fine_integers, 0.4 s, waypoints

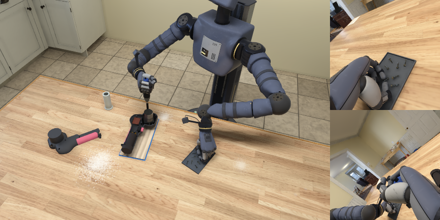R 534 32 260, -34 94 -1, 93 34 9, 0, tips 36 65 101, 20 39 68, 6 37 69, -9 33 68, -22 29 66. L 538 323 -3, 19 -6 -98, -46 -89 -3, 1, tips 18 -35 104, 19 -57 107, 6 -44 72, -10 -41 64, -21 -39 58. Base. Camera 1150 725 1016, -49 -52 -70, -73 69 0
53392,3169,25994,-8931,-14150,-10134,0,3592,6538,10130,2020,3855,6843,569,3696,6898,-923,3264,6768,-2165,2864,6559,53790,32283,-273,30225,-7407,3106,62,1787,-3477,10449,1870,-5710,10672,630,-4368,7224,-1010,-4069,6414,-2125,-3928,5815,0,0,0

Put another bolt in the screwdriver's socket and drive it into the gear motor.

53636,3005,25953,-8979,-14201,-10101,0,3328,7341,9619,2034,4560,5354,530,4396,5297,-996,3962,4661,-2165,3863,4760,53788,32342,-523,30264,-7383,3076,404,1695,-3249,10692,1840,-6033,10819,628,-4366,7402,-1010,-4067,6575,-2127,-3928,5975,-16,-1,-1
